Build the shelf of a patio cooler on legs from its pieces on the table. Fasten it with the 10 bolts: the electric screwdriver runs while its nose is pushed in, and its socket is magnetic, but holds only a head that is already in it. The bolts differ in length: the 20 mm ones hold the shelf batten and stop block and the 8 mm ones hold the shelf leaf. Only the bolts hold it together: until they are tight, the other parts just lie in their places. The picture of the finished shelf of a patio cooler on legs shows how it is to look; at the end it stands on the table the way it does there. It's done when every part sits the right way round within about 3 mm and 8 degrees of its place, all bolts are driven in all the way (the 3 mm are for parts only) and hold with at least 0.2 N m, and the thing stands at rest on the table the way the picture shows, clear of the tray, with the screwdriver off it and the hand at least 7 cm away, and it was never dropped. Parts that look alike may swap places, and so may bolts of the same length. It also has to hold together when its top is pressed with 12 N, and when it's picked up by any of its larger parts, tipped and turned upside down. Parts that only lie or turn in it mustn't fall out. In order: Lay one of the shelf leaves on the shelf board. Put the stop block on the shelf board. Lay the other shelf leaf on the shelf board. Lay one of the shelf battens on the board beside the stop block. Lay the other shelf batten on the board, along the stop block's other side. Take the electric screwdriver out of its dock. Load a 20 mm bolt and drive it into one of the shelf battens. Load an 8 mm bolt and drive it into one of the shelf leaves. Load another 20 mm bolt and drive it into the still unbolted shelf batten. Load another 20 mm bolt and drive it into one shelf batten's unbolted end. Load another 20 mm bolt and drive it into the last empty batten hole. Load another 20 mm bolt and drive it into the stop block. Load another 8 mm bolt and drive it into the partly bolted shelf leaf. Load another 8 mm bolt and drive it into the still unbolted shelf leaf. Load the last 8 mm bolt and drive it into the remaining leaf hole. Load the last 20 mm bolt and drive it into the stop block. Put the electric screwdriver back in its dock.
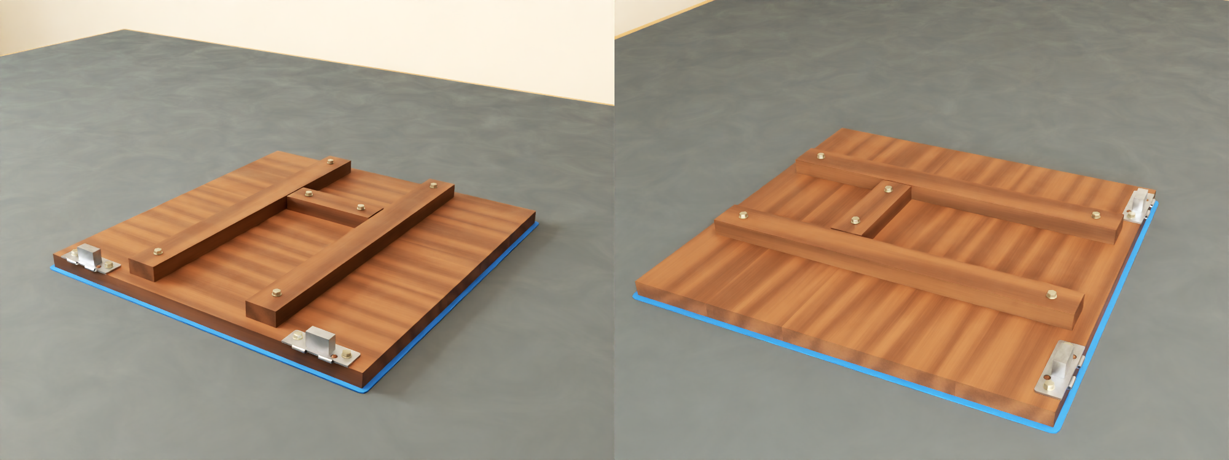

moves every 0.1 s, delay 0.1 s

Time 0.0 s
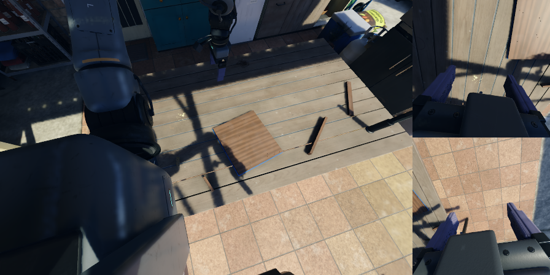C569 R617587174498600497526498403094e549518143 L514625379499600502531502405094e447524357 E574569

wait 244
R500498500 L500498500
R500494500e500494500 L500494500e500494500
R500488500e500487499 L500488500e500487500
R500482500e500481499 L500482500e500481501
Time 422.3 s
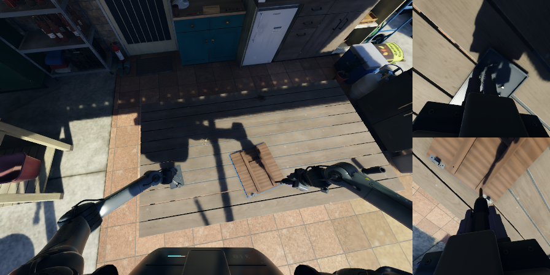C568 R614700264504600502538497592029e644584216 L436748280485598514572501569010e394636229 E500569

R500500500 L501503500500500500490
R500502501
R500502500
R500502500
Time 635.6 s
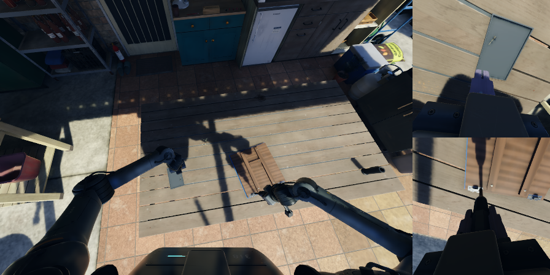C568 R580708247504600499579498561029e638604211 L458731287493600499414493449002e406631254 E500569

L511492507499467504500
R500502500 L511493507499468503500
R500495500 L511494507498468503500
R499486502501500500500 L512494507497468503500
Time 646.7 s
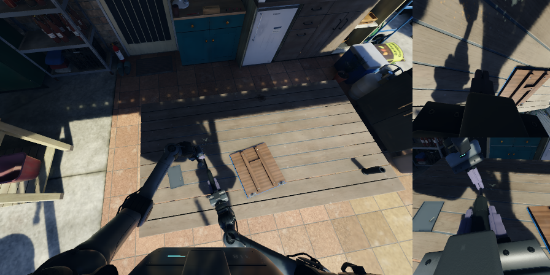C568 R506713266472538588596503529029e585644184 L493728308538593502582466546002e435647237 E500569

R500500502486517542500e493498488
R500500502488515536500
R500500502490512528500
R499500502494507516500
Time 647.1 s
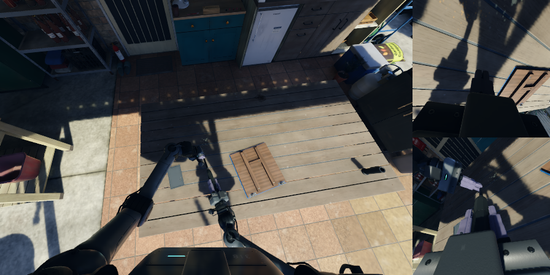C568 R506712267470539587581559501029e582643178 L493728308537593502582466546002e435647237 E500569

R500500502
hold
hold
hold
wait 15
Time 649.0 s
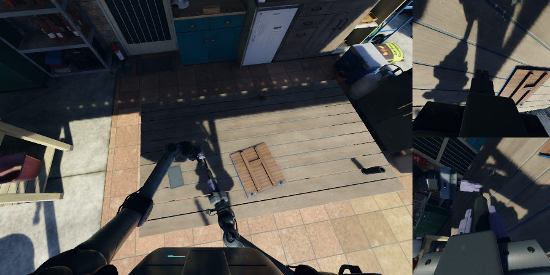C568 R506712267470539587575566496029e582643178 L493728308537593502582466546002e435647237 E500569

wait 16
L501499498500500500515
L501499498500500500508
hold
L501500499
hold
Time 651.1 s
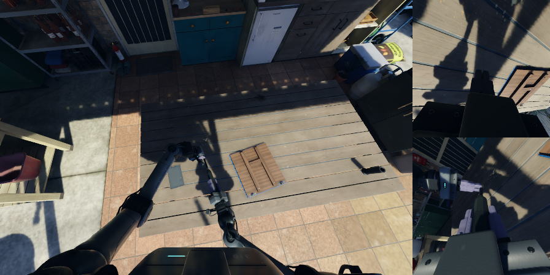C568 R506712267470539587575566496029e582643178 L494728308537593503582466546007e435647236 E500569

hold
R502497497 L498496498
R506494489500499500500 L492490496500501501500
R514492483496495498500 L483493490503504504500
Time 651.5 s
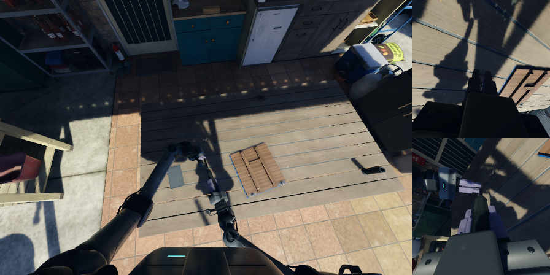C568 R506711267470539587575566496029e582643178 L493727308537593502582466546010e434647236 E500569

R524490484489488496500 L476503481507507509500
R533488487484483493500 L471510474509510512500
R537487488483481490500 L469512473511511513500
R536486488483479488500 L466511473512511513500
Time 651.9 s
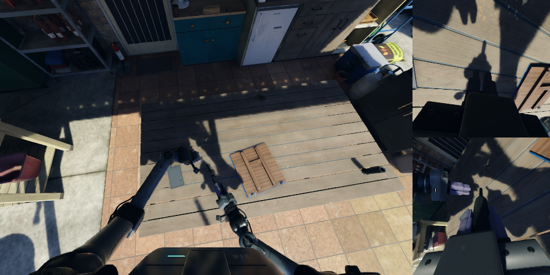C568 R516707260461555574580560498029e603634178 L484727300526596508590473534010e425648227 E500569

R537486489483479487500 L465511471513512513500
R539486490485480486500 L467511473513512512500
R538486489487480485500 L468511474513511510500
R536487489488481485500 L471510476512509509500e463481497
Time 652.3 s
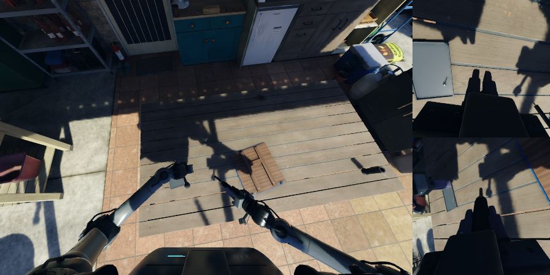C568 R534701254456581539590542513029e632612197 L467732287509596525599488511010e399641217 E500569

R535488490489483485500 L475510480511508508500
R535488491491484484500 L480510485509507506503
R534488492492484484500 L485511488507505504503
R534489493493483484500 L489511493505503503503
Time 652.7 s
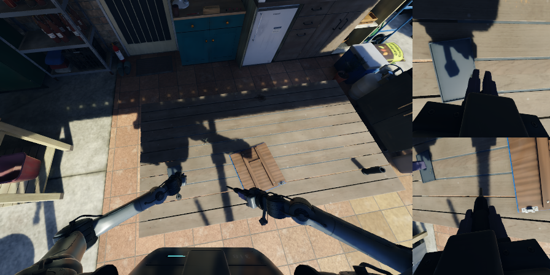C568 R549696248470594515592524532029e639601208 L458736278503592539600498498010e391637216 E500569

R535490494494483483500 L494511497503501501503
R536492494495484483500 L498508499501500500496
R536494494496484483500
R529500496497487486500
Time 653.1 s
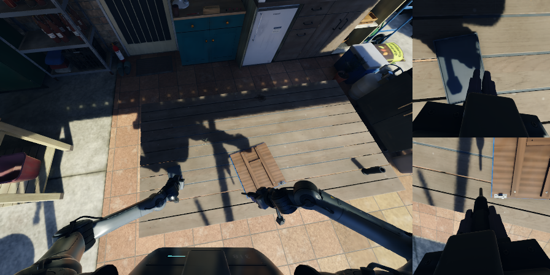C568 R565692245493600502584505553029e639601214 L455740276502591542600500496007e392637216 E500569

R515509499499493492500
R505512499
L500501500
hold
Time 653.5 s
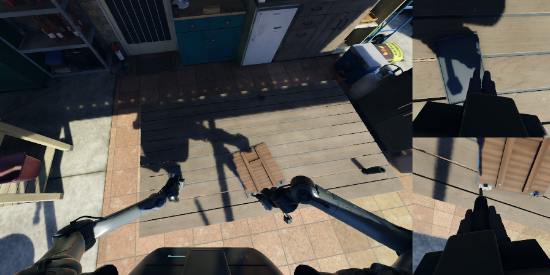C568 R571696243504600500579497561029e638603215 L455740276502591542600500496007e392637216 E500569

R500499501499500500500
hold
hold
hold
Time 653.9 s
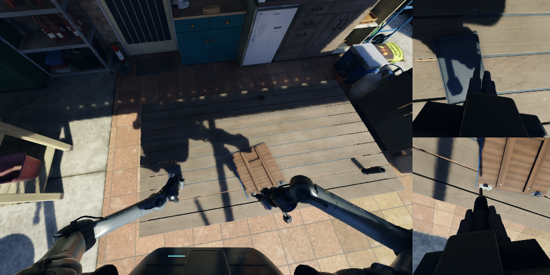C568 R571696244504600499579498561029e638604215 L455740277502591542600500496007e392637216 E500569

hold
hold
hold
hold
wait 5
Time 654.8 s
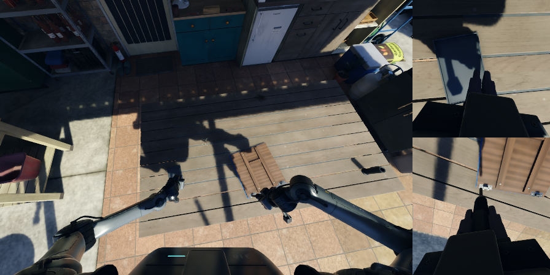C568 R571696244504600499579498561029e638604215 L455740277502591542600500496007e392637216 E500569

hold
hold
hold
hold
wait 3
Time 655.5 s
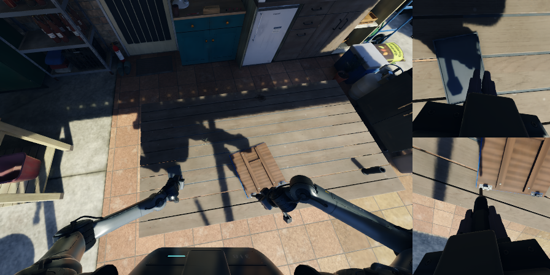C568 R571696244504600499579498561029e638604215 L455740277502591542600500496007e392637216 E500569

hold
hold
hold
hold
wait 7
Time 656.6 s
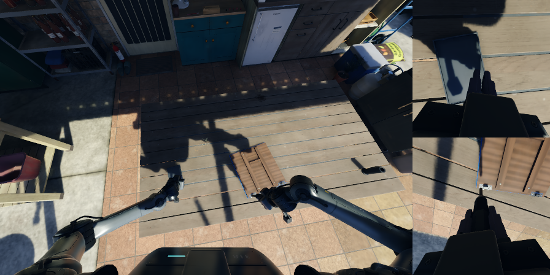C568 R571696244504600499579498561029e638604215 L455740277502591542600500496007e392637216 E500569

hold
hold
hold
hold
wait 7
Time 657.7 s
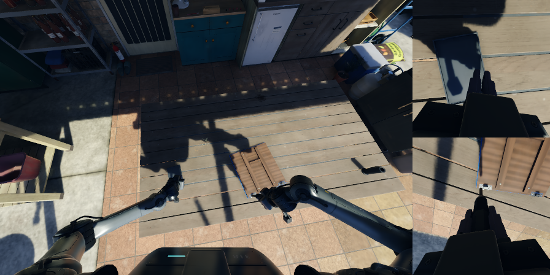C568 R571696244504600499579498561029e638604215 L455740277502591542600500496007e392637216 E500569

hold
hold
hold
hold
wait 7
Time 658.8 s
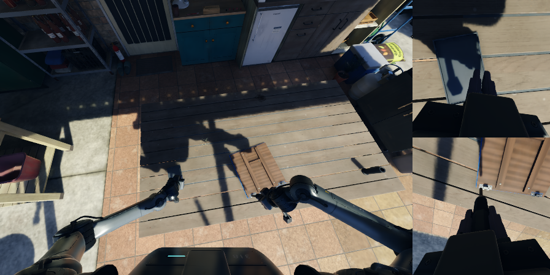C568 R571696244504600499579498561029e638604215 L455740277502591542600500496007e392637216 E500569

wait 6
R500500500
R500508500 L500506500
R500516500 L499513501
R500518500 L499514501
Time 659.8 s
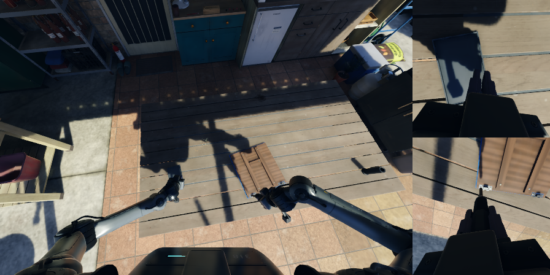C568 R571700244504600499579498561029e637606214 L455743277502591542600500496007e393638216 E500569

R500516500 L499511500
R500510500 L499507500
hold
hold
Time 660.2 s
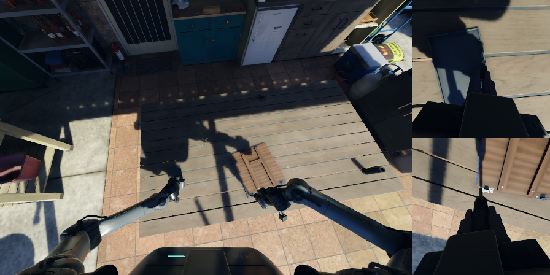C568 R571705244504600499579498561029e636607213 L455747277502591542600500496007e395639216 E500569

hold
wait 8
R501499500
hold
L500502500
